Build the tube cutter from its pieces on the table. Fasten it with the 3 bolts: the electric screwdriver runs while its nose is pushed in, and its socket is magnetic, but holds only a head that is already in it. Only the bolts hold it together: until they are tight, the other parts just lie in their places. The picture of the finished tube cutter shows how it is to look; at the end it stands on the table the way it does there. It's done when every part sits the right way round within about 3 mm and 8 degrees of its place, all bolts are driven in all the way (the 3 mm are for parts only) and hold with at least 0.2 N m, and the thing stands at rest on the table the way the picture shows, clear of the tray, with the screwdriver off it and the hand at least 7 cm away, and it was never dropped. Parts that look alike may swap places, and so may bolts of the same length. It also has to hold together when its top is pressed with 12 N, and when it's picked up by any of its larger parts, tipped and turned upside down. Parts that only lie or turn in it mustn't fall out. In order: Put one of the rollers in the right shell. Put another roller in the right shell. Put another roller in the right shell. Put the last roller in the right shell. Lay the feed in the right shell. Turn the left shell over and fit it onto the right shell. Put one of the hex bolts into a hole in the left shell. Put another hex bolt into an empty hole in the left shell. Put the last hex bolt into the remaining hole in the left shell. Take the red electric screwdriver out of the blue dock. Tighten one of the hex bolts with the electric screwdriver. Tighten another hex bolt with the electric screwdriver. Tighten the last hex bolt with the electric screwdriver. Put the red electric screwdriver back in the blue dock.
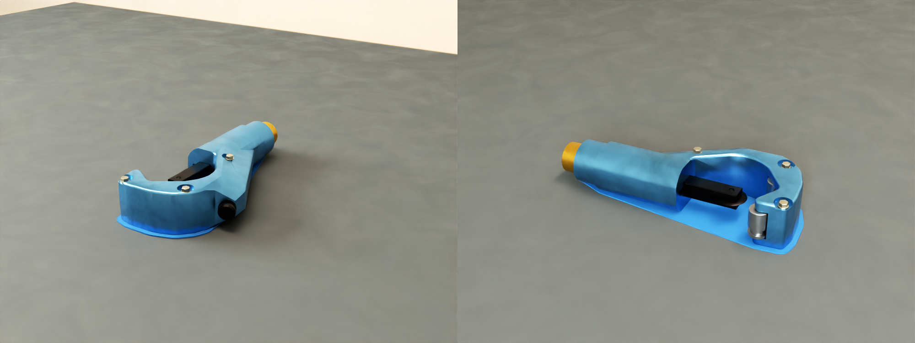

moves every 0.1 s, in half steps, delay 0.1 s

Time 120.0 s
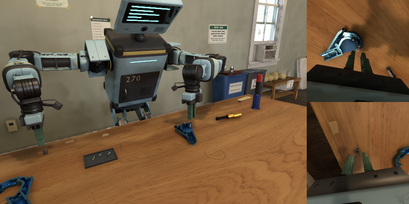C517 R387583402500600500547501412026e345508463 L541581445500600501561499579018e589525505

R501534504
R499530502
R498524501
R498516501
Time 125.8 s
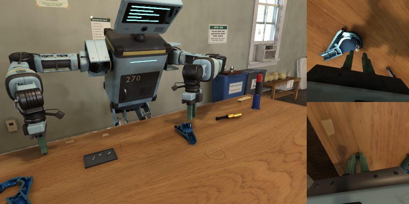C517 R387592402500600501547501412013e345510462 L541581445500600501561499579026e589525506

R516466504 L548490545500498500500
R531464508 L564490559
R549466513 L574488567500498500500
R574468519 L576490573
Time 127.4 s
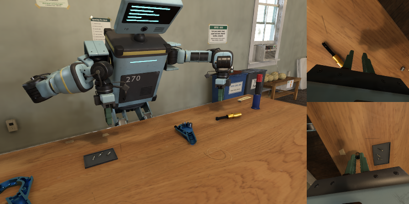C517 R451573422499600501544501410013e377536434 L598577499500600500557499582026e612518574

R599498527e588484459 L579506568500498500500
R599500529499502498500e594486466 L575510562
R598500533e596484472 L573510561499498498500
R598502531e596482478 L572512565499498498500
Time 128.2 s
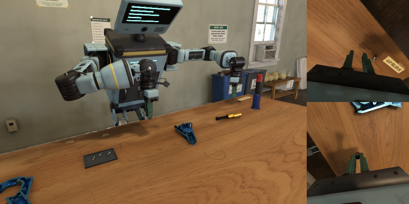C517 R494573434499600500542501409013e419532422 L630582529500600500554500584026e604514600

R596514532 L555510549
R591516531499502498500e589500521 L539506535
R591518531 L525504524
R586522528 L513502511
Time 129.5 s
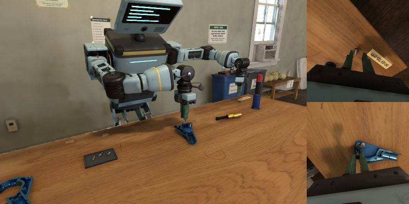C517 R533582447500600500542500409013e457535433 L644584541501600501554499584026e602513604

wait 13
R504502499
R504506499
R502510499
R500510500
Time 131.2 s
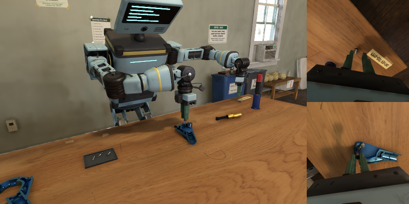C517 R534583447500600500542500409013e458535433 L644584541501600501554499584026e602513604

R500510500500502500500
R500510500
R500510500
R501512502
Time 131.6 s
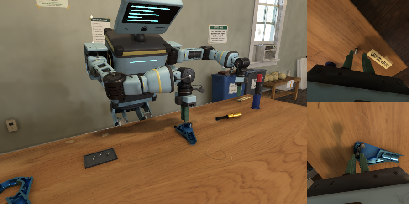C517 R534585447500600500541500409013e458536434 L644584541501600501554499584026e602513603

R501512502
R501512502
R500510500
R500510500
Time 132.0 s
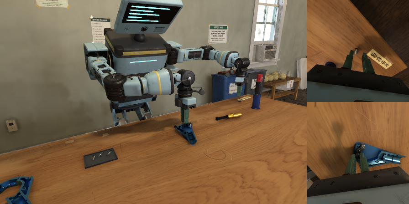C517 R534588447500600500541500409013e458537434 L644584541501600501554499584026e602513603

R500510500500500500500
R500512500
R500516500
R500500500
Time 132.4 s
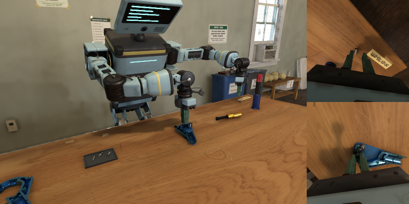C517 R534588447500600500541500409013e457538434 L644584541501600501554499584026e602512604

hold
hold
hold
hold
hold
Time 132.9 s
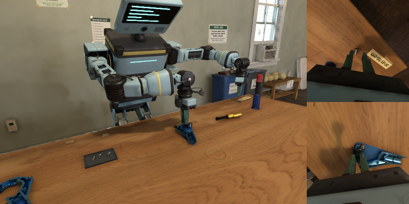C517 R534588447500600500541500409013e457538434 L644584541501600501554499584026e602513604

R500504500
R500508500
R500514500
R500518500
R500500500
hold
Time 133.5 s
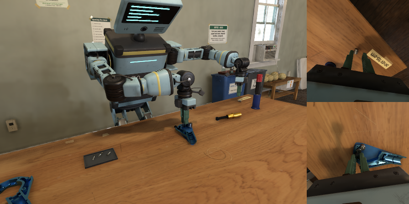C517 R534588447500600499541499409013e457538434 L644584541501600501554499584026e602512604

hold
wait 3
R500504500
R500510500
R500514500
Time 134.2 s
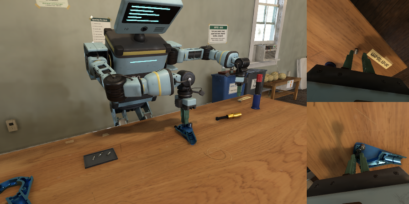C517 R534588447500600500541500409013e457538434 L644584541501600501554499584026e602512604

R500500500
hold
hold
hold
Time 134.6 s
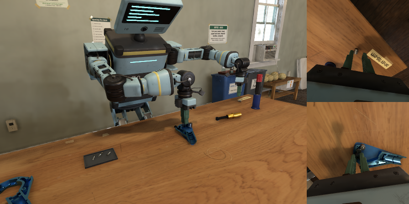C517 R534588447500600500541500409013e457538434 L644584541501600501554499584026e602513604

hold
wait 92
R500500500500500500509
hold
hold
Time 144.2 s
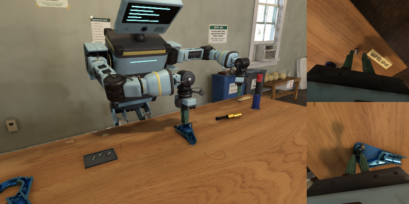C517 R534588447500600500541500409013e457538434 L644584541501600501554499584026e602513604

R499500498
R498500499500500500509
R498500499
R495500497
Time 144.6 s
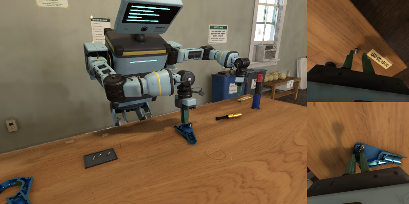C517 R533588447500600500541500409014e457538434 L644584541501600501554499584026e602513604

hold
hold
hold
hold
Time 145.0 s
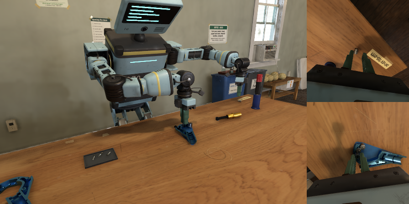C517 R533588446500600500541500409014e457538434 L644584541501600501554499584026e602513604

hold
hold
hold
hold
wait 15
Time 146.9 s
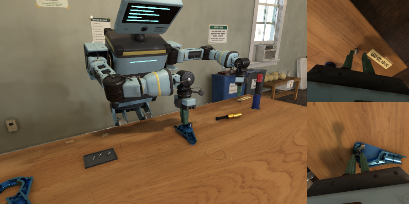C517 R533588446500600500541500409014e457538434 L644584541501600501554499584026e602513604

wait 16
R498504499
R498508501
R498510501
R500510500
R500510500
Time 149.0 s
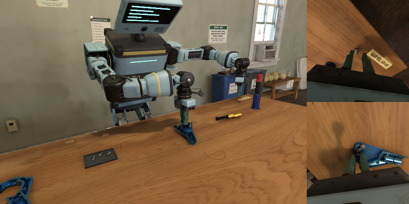C517 R533589446500600500541500409014e457539434 L644584541501600501554499584026e602513604

R500506500
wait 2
R500502500
hold
Re498522509
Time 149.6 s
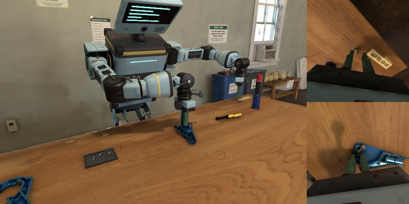C517 R533591446500600500541500409014e457539434 L644584541501600501554499584026e602513604

hold
hold
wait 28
R500502500500500500514
R500502500500500500505
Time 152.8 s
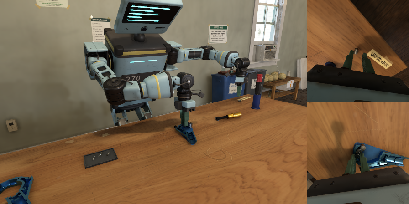C517 R533591446500600500541500409014e457542436 L644584541501600501554499584026e602512603

hold
hold
hold
R500498500
R500496500
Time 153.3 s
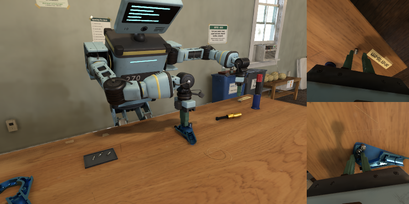C517 R533591446500600500541500409019e457542436 L644584541501600501554499584026e602512603

R500486500
R500478500
R502472499
R501470498
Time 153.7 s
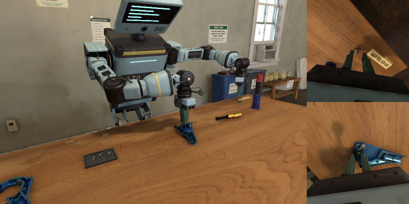C517 R533587446500600500541500409019e457541435 L644584541501600501554499584026e602512603

R500472500
R500480500
R500488500
hold
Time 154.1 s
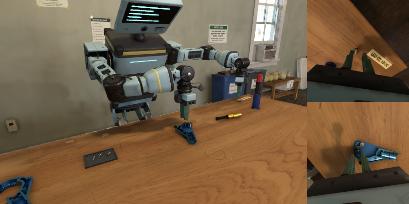C517 R533582446500600500541500409019e457538434 L644584541501600501554499584026e602512603

hold
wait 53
L500502500
L499506498
L498512499
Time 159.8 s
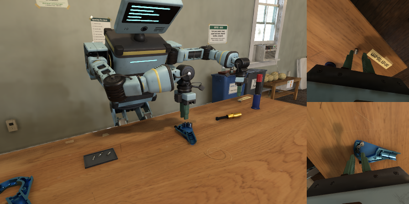C517 R533582446500600500541500409019e457538434 L644584541501600501554499584026e602512603

L498522499
L498528499
L496530499
L496528499499500502500
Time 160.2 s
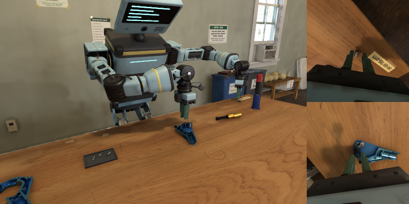C517 R533582446500600500541500409019e457538434 L643588541501600501554499584026e602513603

L498524499
L499518498
L499512498
L500508500
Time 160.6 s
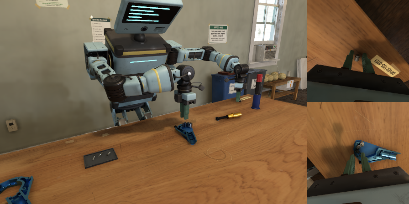C517 R533582446500600500541500409019e457538434 L643594541500600500554500584026e603513601

hold
hold
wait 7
L502500499500500500474
hold
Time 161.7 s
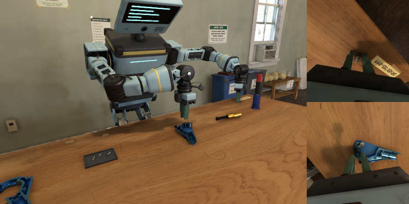C517 R533582446500600500541500409019e457538434 L643594541500600500554500584026e603514601

hold
hold
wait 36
R498498501500500500507
R496490499501500498500 L500494500
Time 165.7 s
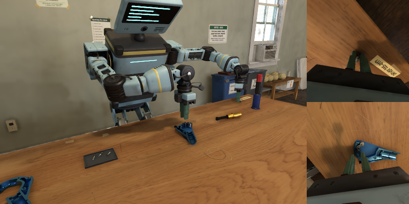C517 R533582446500600500541500409019e457538434 L643595541500600500554500584013e603514601

R489476499507500494500 L498488499
R481456499512500491500 L493476496
R474436497516500489500 L485468490496504501500
R470420496519502486500e452466470 L471468479493512504500
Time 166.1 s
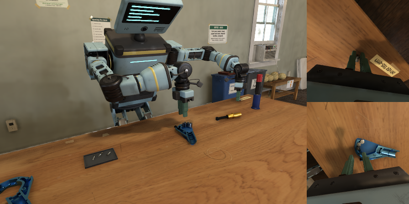C517 R531577446504600504541503409026e454537432 L642592540500600500554500584013e603513602

R468412496522502483500e445460465 L455470465489518507500
R463408494524500483500 L437472451486524508500
R461414494525500485500 L422478443484530511500
R466418499523502485500 L419480437480532510500
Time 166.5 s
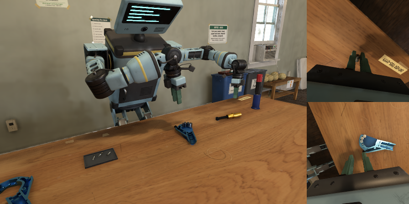C517 R523558445515597520541512410026e443531426 L633585533496600493564508577013e602513604

R473430501519502486500 L414482434478532510500
R482450501512500491500 L412478435477532508500
R488470501507500496500 L412476435477532508500
R494486502504500499500 L412474437475530507500
